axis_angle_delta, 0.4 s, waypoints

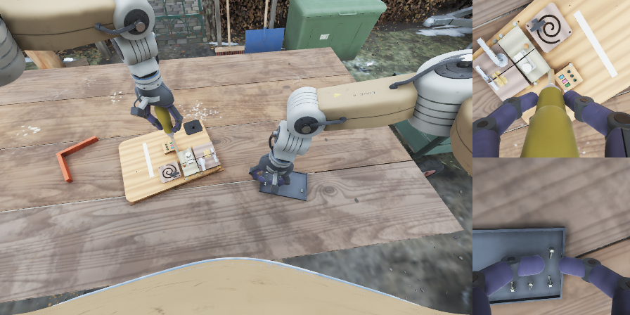R 370 -95 17, 3 12 -99, 24 96 12, 13, tips 0 -15 130, 0 14 131. L 482 202 152, -4 2 -100, 19 98 1, 25, tips 0 21 146, 0 -21 147. Base. Head 0 57. Camera 93 0 593, 54 0 -84, 0 -100 0

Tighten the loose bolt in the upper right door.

right position: 0.0 0.0 0.0; thumb: 0.0 0.0 0.0; index: 0.0 0.0 0.0
left position: -0.1 0.0 -0.2; rotation: 0.33 0.94 -0.01 1.1; gripper: 0.9; thumb: 0.0 -0.3 -0.1; index: 0.0 0.3 -0.1
base: 0.0 0.0 0.0
